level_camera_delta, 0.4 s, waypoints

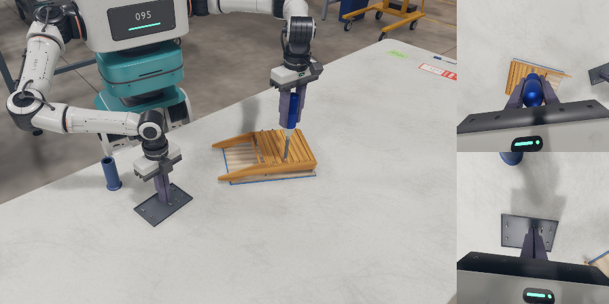R -193 794 760, 1 100 -2, 69 0 72, 2. L 172 591 867, 0 100 -1, -85 0 -53, 37. Base. Camera 809, 0 63 77, 100 0 0

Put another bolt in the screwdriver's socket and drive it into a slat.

R500500500500500500498 L502491497500500500490 B500500500
